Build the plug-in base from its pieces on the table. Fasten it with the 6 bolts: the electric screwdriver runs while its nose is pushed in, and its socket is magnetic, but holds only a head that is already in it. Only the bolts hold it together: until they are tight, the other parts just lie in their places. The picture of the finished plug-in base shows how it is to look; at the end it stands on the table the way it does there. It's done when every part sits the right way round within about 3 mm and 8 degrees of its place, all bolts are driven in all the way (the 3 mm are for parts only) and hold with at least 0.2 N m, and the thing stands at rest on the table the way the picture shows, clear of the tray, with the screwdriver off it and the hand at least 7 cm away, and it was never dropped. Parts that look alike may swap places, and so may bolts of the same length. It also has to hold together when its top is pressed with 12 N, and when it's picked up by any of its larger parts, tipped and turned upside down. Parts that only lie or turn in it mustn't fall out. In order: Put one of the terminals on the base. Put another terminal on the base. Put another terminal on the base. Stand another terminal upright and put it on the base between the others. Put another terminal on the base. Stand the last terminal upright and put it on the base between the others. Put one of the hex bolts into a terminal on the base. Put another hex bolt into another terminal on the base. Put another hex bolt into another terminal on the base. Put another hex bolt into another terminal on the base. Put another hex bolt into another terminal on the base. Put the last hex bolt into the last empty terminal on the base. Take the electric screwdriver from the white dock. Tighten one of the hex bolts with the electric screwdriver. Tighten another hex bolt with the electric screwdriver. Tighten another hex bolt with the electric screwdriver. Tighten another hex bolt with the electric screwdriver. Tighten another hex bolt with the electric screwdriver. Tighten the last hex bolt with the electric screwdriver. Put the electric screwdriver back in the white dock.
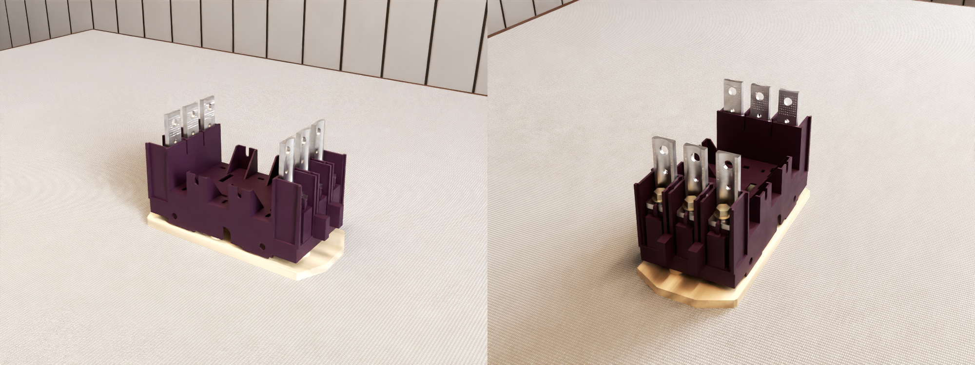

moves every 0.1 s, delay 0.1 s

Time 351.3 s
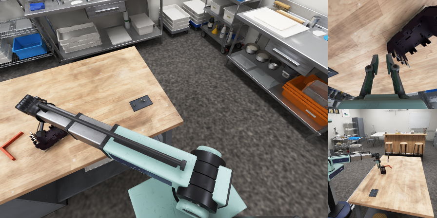C554 R357689360499599515400500493020e380632341

R537505524499477499500
R537506524499477499500
R537506523499477499500
R537506524499477499500
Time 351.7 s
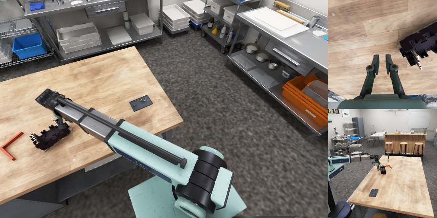C554 R369691369495599513406500465016e393633349

R537506524499477499500
R537507524499477499494
R537507525499476499500
R537507525499476499500
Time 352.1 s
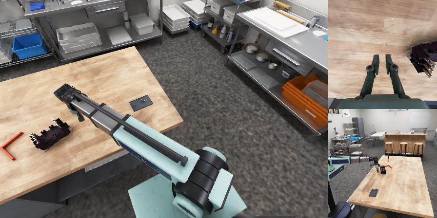C554 R384693378493599509422500438009e409635359

R537507524499476499500
R537507524499477498500
R538506524499477498500
R538506524499477498500
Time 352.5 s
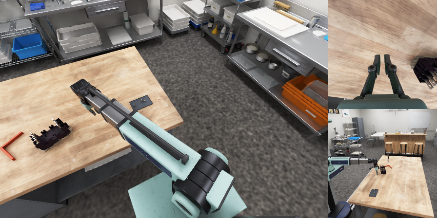C554 R395695385492599506440500420010e418636365

R537507524500477499500
R536509524500477499500
R536509525500477498500
R536509525500477498500
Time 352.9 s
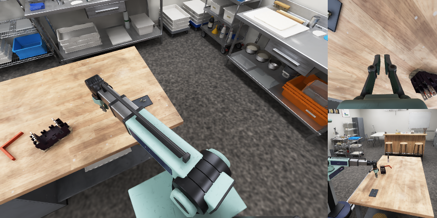C554 R409698395492600503467500406010e432639376

R537508525500477498500
R537508524500476498500
R537509524500476498500
R537509524500477498500
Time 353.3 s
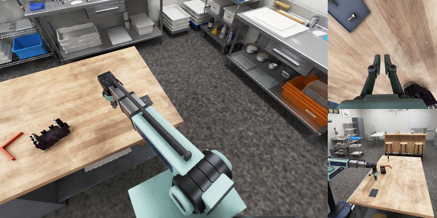C554 R420701402493600500491500400010e439641382

R537510524500477498500
R536510524501477498500
R536510524501476498500
R536510524501477498500
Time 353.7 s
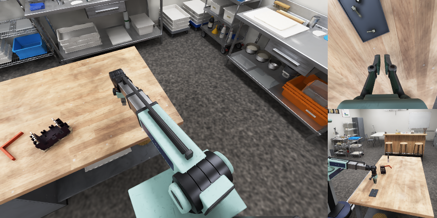C554 R433704410496600499519499402010e449644390

R537510524501477498500
R536511524501477499500
R536512524501477499500
R535512524501477499500
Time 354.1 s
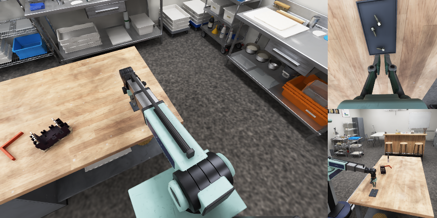C554 R446708419498600499546500411010e459647398

R534512523501477498500
R533512522501479498500
R528512518501482499500
R522511513501486499500
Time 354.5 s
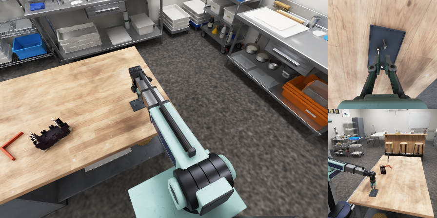C554 R458712427499600499568500427010e468650405

R514509508501491500500
R508506504
R503504502
hold
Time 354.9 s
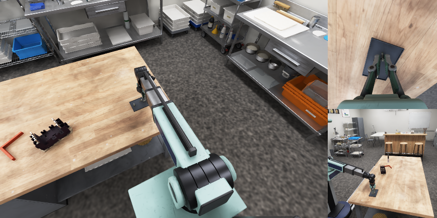C554 R464715430500600500577500436010e473653408

hold
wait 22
R500501500
R500504500500499499500
R500509500500498499500
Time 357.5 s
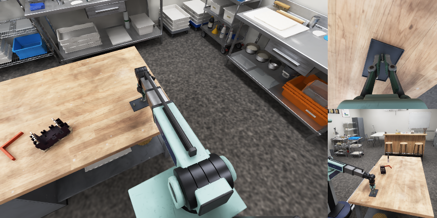C554 R464716430500600500577500436010e473654408

R499513500500498500500
R499514500500498500500
R499512499
R500508499500499500500
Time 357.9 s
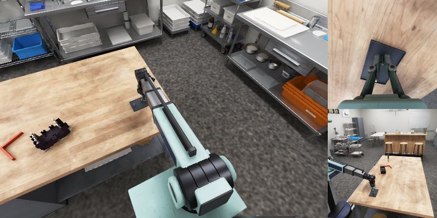C554 R464719430500600500578500438010e472657408

hold
R500501500
R500500500500500500490
hold
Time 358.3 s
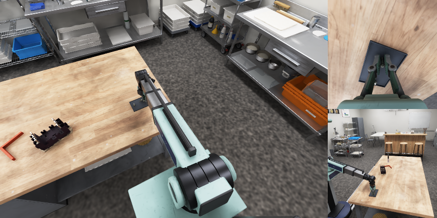C554 R464721430500600500579500439010e472659408

hold
hold
hold
R500499500
R500497500
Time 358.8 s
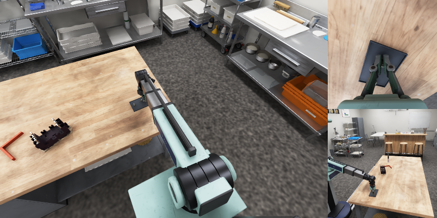C554 R464721430500600500579500439005e472659408

R500495500
R501493499
R502493497
R503493494
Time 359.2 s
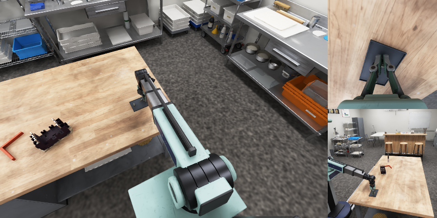C554 R464720430500600500579500439005e472658408

R503496493
R504500492
R503503493
R503505495
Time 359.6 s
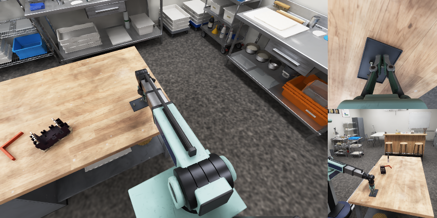C554 R465719428500600500579500439005e473656405

R501505497
R501504499
R500503500
hold
